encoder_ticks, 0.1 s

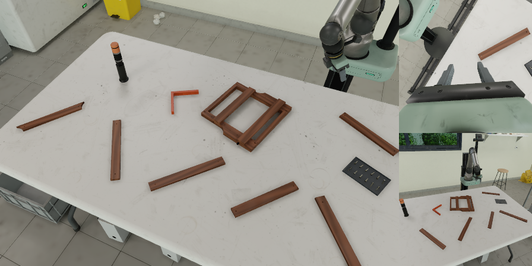R joints 19 20 6 99 15 82 36, 466 -39 955, -26 35 -90, 80 61 0, 56. Torso joints 402. Base. Camera 1636 -97 1849, -57 -29 -77, -42 91 -3
2259,2274,2118,3175,2215,2977,2453,56,402,0,0,2048

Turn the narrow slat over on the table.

2265,2294,2111,3195,2278,2951,2504,56,402,0,0,2048
